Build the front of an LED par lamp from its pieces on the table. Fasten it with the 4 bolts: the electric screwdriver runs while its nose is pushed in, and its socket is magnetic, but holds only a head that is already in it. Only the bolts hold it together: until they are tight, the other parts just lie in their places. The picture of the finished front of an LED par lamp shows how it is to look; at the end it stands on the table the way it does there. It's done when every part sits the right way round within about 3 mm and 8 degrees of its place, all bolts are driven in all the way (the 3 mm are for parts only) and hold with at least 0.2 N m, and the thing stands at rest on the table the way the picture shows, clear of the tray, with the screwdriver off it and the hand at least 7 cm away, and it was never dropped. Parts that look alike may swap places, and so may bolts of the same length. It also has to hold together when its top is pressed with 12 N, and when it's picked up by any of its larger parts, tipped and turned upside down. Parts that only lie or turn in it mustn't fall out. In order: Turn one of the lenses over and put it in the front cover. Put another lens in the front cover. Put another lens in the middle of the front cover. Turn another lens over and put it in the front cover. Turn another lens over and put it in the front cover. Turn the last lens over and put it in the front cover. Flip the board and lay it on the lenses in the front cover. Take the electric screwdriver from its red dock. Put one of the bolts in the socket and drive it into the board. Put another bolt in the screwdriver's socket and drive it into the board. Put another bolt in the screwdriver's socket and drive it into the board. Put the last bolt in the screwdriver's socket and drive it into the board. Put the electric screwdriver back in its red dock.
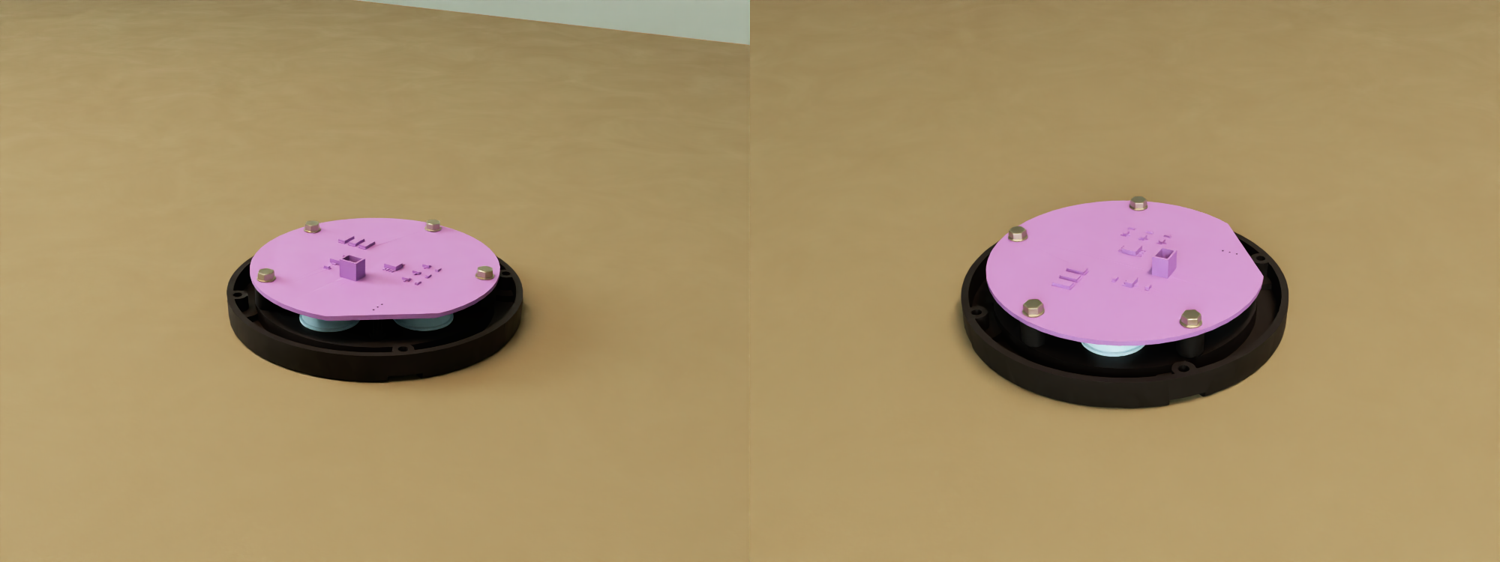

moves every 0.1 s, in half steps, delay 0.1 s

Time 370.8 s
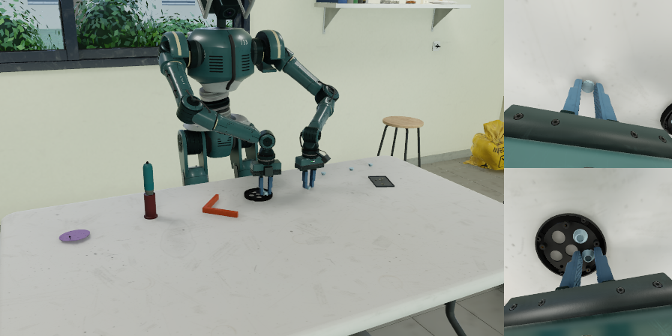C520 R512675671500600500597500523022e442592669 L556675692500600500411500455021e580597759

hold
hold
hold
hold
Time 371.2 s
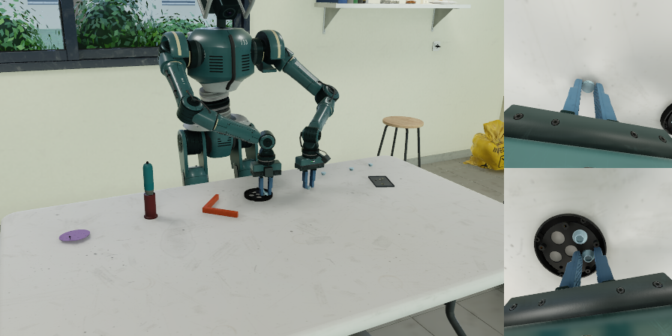C520 R512676671500600500597500523022e442593669 L556675692500600500411500455021e580597759

Re505490497
hold
hold
hold
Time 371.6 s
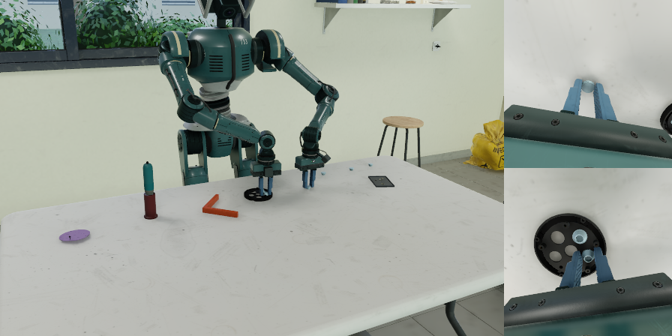C520 R512676671500600500597500523022e443591669 L556675692500600500411500455021e580597759

hold
hold
R500500500500500500503
hold
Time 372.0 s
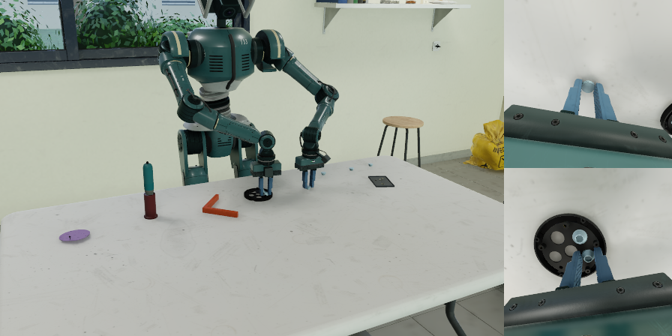C520 R512676671500600500597500523022e443591669 L556675693500600500411500455021e580597759

hold
R500496500
R500490500
R500476500
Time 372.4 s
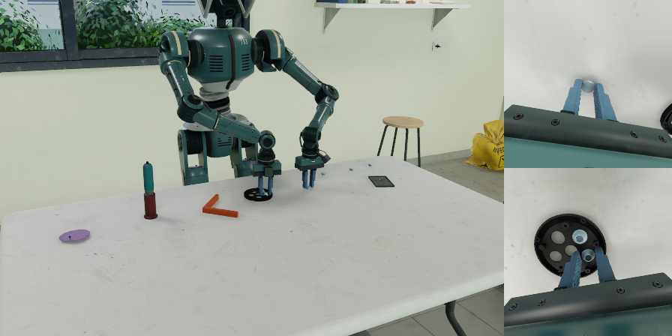C520 R512675671500600500597500523025e443591669 L556675692500600500411500455021e580597759

R500466500
R502468501
R500474500
R500486500
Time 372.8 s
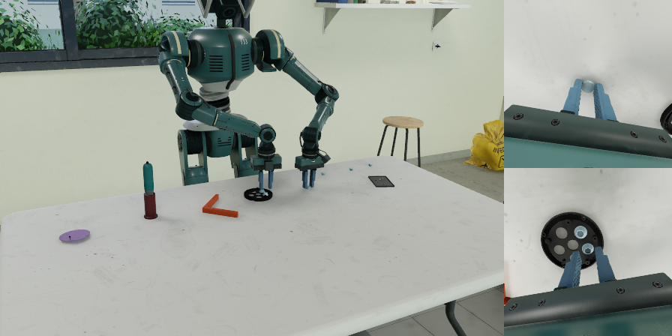C520 R512669671500600500597500523025e442588667 L556675692500600500411500455021e580597759

hold
hold
hold
Re504492495
hold
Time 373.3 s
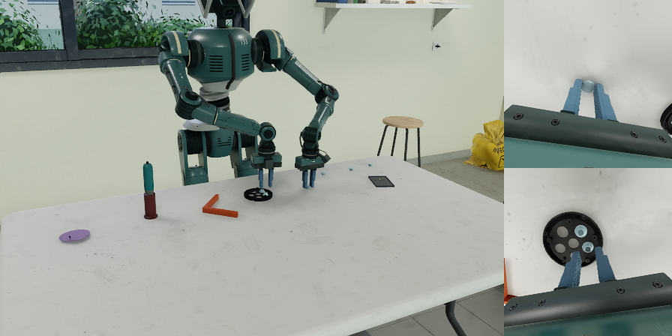C520 R512668671500600500597500523025e442588666 L556675693500600500411500455021e580597759

hold
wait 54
R500500500500500500504
R500496500501502498500 L500496500
R502490501503504497500 L500488500
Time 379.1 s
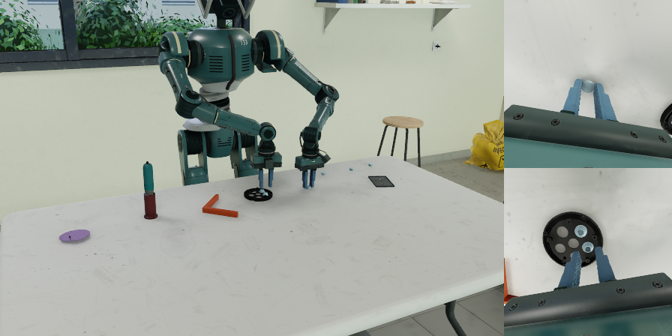C520 R512668671500600500597500523025e442587665 L556675693500600500411500455021e580597759

R503480503509512490500 L496476499496500505500
R506470508514520482500 L490464497494500513500
R506462513521530473500 L480454496489500526500
R510458516528536467500 L468446494484500537500
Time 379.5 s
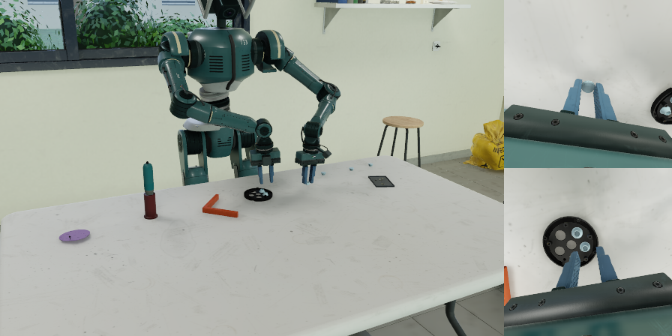C520 R513663672510599508599489511029e437586663 L554669692493600497411492455021e582595761

R510458516531540464500 L462442494479500546500
R512458514531540464500 L458438493476500549500
R511456516534538467500 L456436492474500553500
R511454516540534469500 L454436491474500553500
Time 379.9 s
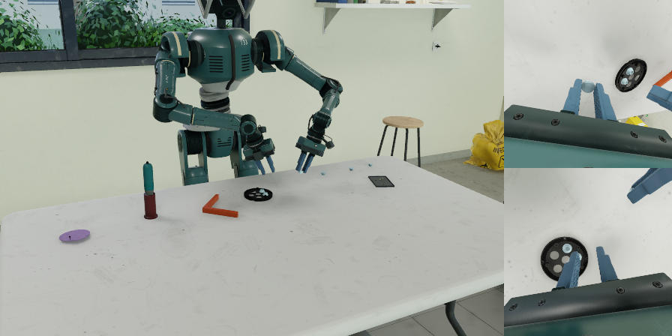C520 R515653676540589522591465477029e421589662 L546656691461590482420457459021e586592771

R510454516543532470500 L456436492474500553500
R508454513545530471500 L457434490476500553500
R508452513547528471500 L458434493476500553500
R508452513547528471500 L460434493474500555500
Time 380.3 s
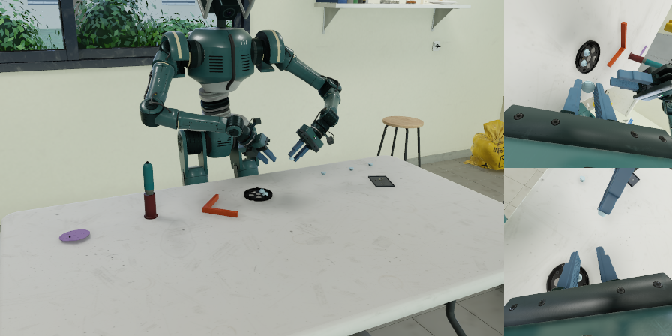C520 R517643679565568535572459444029e409595665 L537642689430563467444423471021e586593779

R508450515549524472500 L460434493474500555500
R508450515552520475500 L461434496476500553500
R506450513554516476500 L466438495478500549500
R504450512557512474500 L470444496479500544500
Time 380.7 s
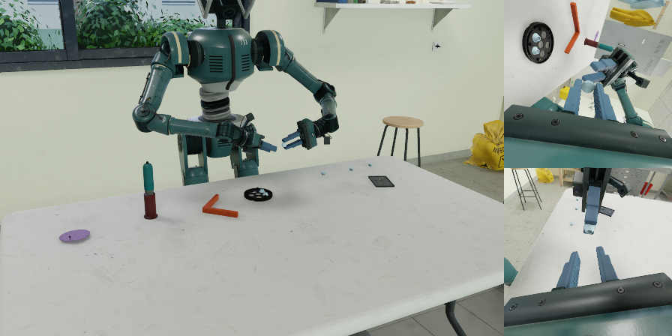C520 R519632682582538542554473420029e401602672 L529628688412525459479403487021e581599783

R505454510552510475500 L478456497483500532500
R505458510547508478500 L487470500489500522500
R502468507537508485500 L494484500496500513500
R501478504525504489500
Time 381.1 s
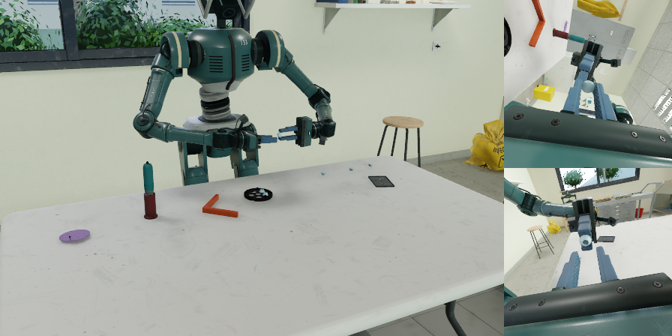C520 R520623684589507544544497410029e400611682 L525620688410501457500400497021e575605784

R501488503513502494500
L500500500
hold
hold
hold
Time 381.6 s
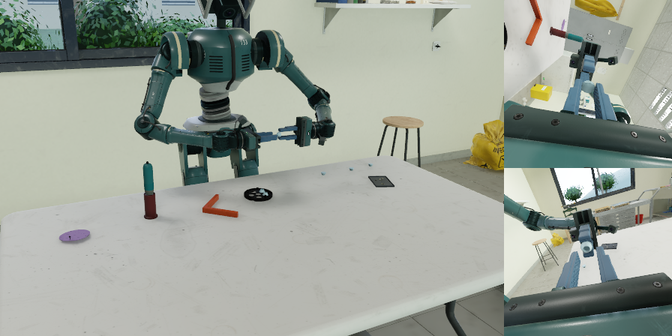C520 R520621685590500543543502410029e400613686 L525619688410500457502400497021e575606784

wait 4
R502500501
R505500504
R511500506
R515498507
R516498509
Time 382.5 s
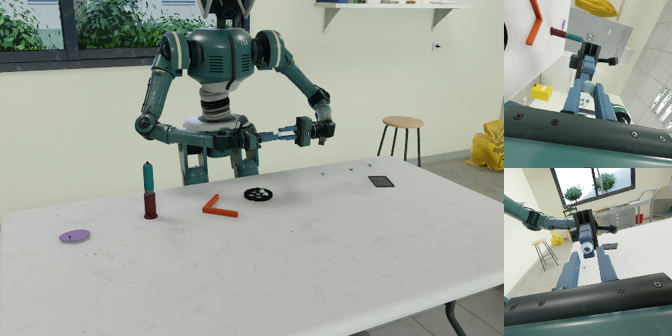C520 R521620686590500543543503410029e401613686 L525619688410500457502400497021e575606784

R516498509
R513498506
R510500503
hold
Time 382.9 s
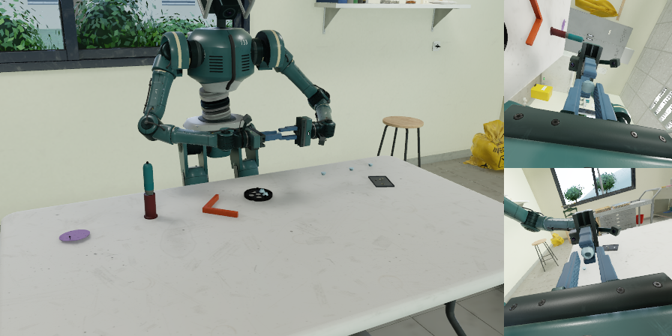C520 R525620687590500543543502410029e403614685 L525619688410500457502400497021e575606784

hold
hold
hold
Re501506511
hold
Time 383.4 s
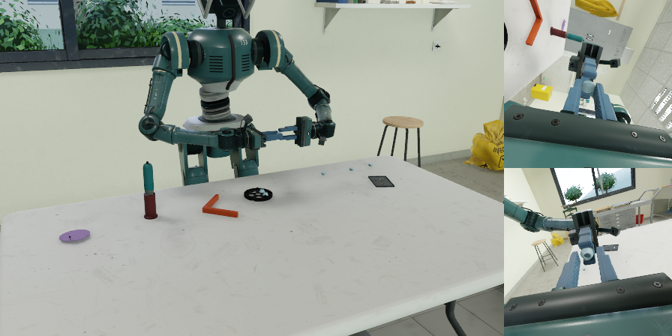C520 R525620687590500543543502410029e404614685 L525619688410500457502400497021e575606784

hold
L500500500
hold
R499498502500500500491
hold
R500500500
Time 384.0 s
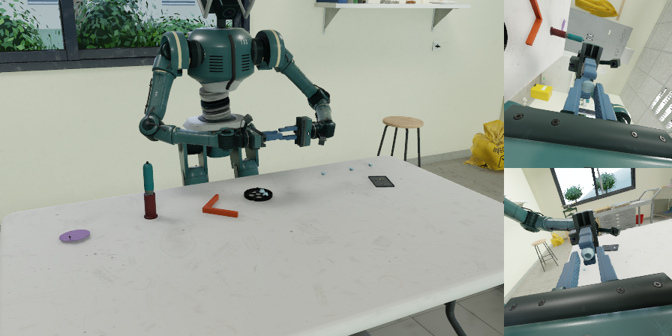C520 R525620688590500543543502410024e404615687 L525619688410500457502400497021e575606784

hold
L500500500500500500514
L500498500500500500509
hold
L500500500
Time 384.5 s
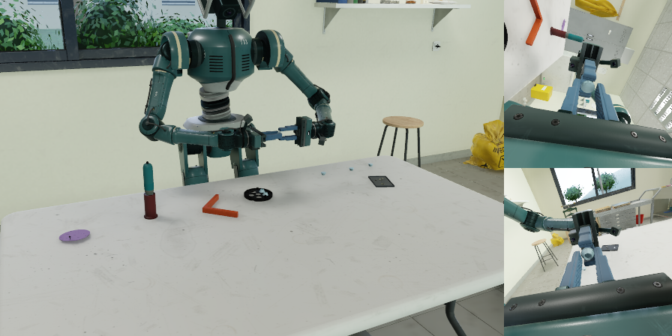C520 R525620688590500543543502410022e404615687 L525619688410500457502400497029e575606784

L502500501
L505500504
R496504499499500504500 L513502506
R491512495495500509500 L522506511503500497500
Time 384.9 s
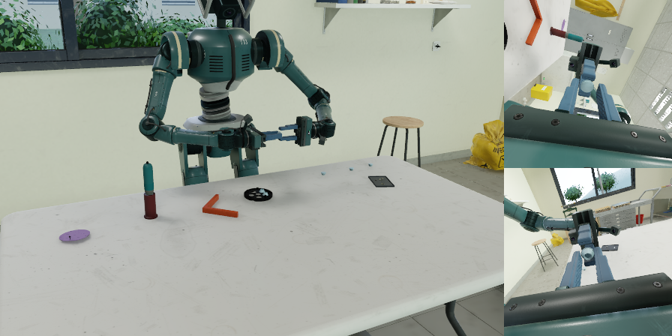C520 R525620688590500543543503410022e404615687 L525619688410500457502400497030e575605785

R486524491490500518500 L532514519509498492504
R483540488486500531500 L539528530516496482500
R479556487481500544500 L544542540526496473500
R478566482477500551500 L550556548535494463500
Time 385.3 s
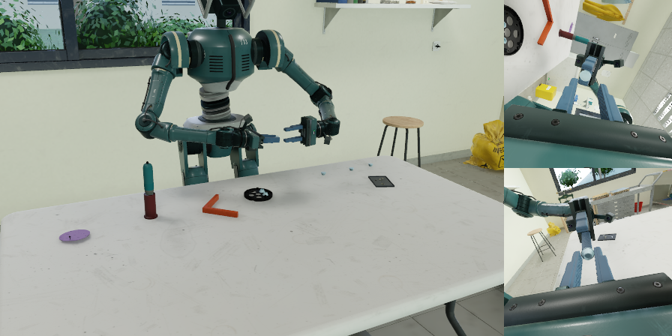C520 R522625686589515542543503410022e401610681 L532622692411509456495401491034e579601789

R479568481474500555500 L553564551541492459500
R476570482473500556500 L558568555543492457500
R475570479473500558500 L561566558542492455500
R473568479473500556500 L559564557540492454500
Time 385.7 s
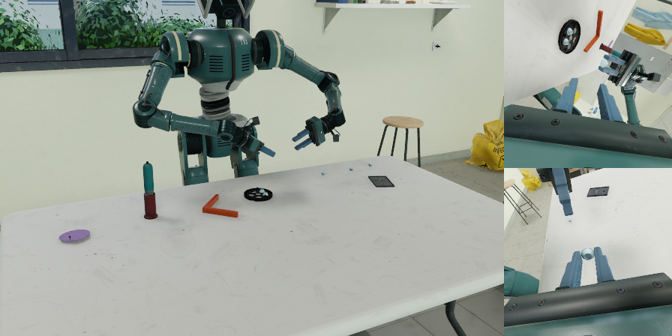C520 R517640682575556536542502409022e403595667 L543636703421546460468413462034e587586796

R473566479473500556500 L559564557540488454500
R471566480473500558500 L562562556536484453500
R471562478473502558500 L564558557535482452500
R471558478473502556500 L565558557535482452500
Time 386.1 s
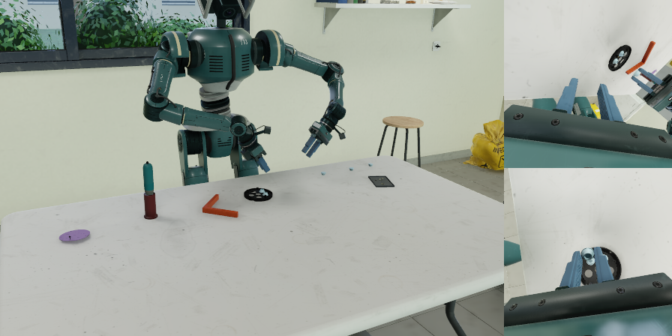C520 R511655678543588521541502409022e415588661 L556649715446580472448443437034e591576799

R473556481475500551500 L567558558533482452500
R478552484481500540500 L565556557531482451500
R485542489486500529500 L558552553529484457500
R491528495492500518500 L542546539521488467500
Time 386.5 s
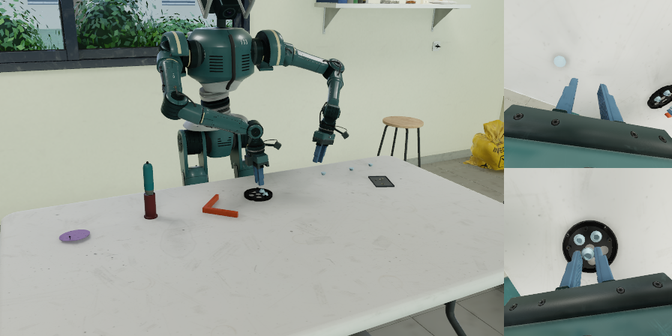C520 R506667673508600504540501408022e431587662 L570662727481598489444480420034e591574799

R496516499 L527538526514492477500
R497508501 L512526514508496490500
L504514506503498497500
L500506500
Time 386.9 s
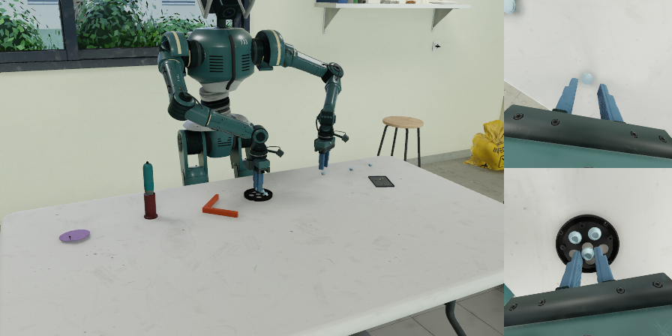C520 R504671673500600501540501408022e436588664 L576670733499600500447499415034e590578798

hold
hold
L500500500
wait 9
L500502500
R500504500 L500508500
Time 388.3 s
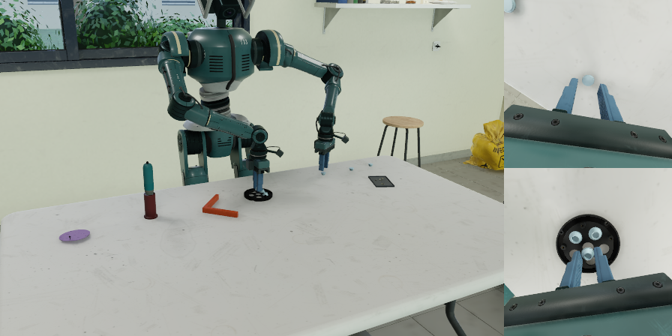C520 R504671673500600501540501408022e435588664 L577671734499600500448500415034e590579797

R502510501 L502514501
R502516501 L503518499
R500518500 L503520499
R500516500 L500516500
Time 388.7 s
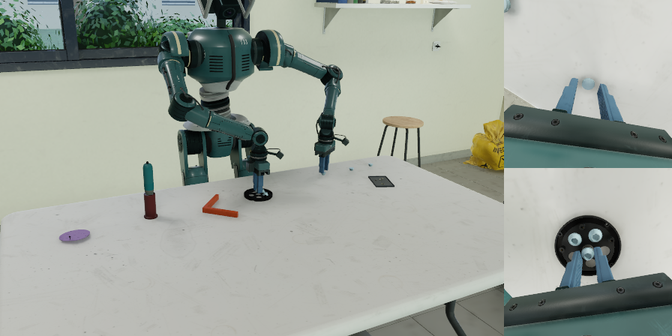C520 R505673673500600501539501408022e436589665 L577674733499600500447500415034e589581797

R500510500 L499510502500500500483
R501506498
hold
hold
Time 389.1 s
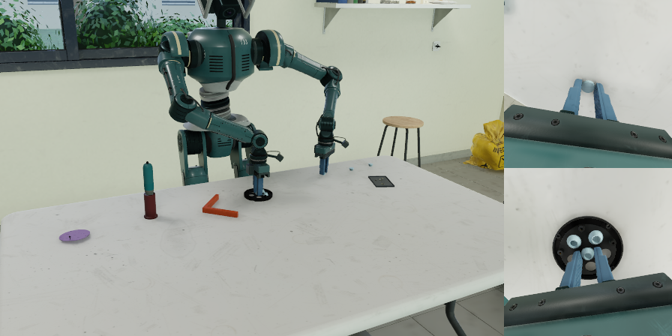C520 R505675673500600501540501408022e436590666 L577676734499600500447500415021e589582796

R500500500
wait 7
Le494508506
hold
hold
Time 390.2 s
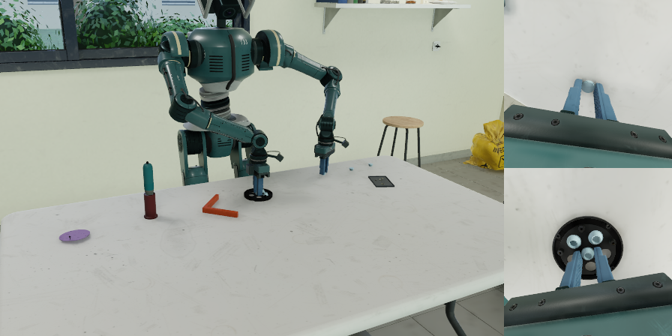C520 R505675673500600501540501408022e436590666 L577675733499600500448500415021e588582797

hold
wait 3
R500498500
R500496500
R502498501
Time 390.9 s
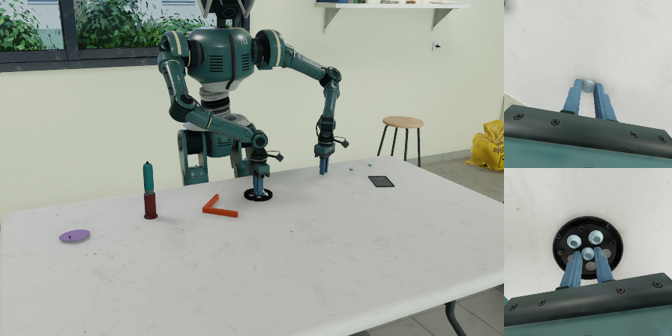C520 R505675673500600501540501408022e436590666 L577676734499600500447500415021e588583797

hold
R502504501
R500504500
R500504500
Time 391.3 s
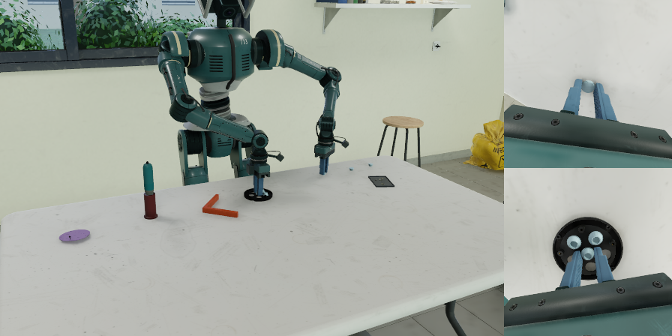C520 R505675673500600501540501408022e437590666 L577676734499600500447500415021e588583797

hold
hold
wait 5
R500500500500500500503
hold
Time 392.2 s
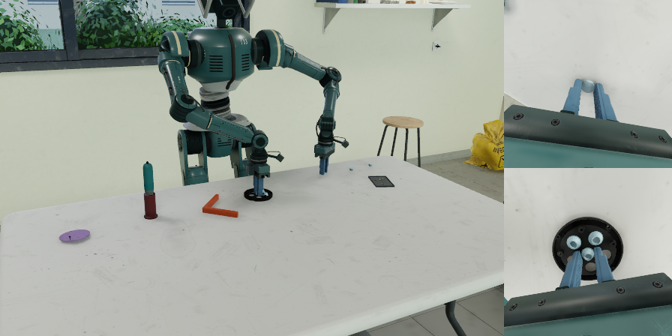C520 R505676673500600501540501408022e437590666 L577676734499600500447500415021e588583797

hold
R500496500
R500492500
R500480500
